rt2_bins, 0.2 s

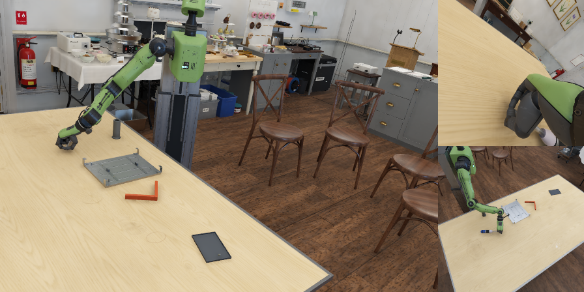R 389 -599 769, -11 -9 -99, -4 -100 9, 0, tips 18 39 106, 19 51 108, 7 44 64, -10 42 57. Base. Camera 2199 -369 1657, -88 26 -40, 22 96 15

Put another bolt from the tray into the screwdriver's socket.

0 128 128 127 128 128 128 255 128 128 128 128 128 128 128 128 128 128 128 128 128 128 128
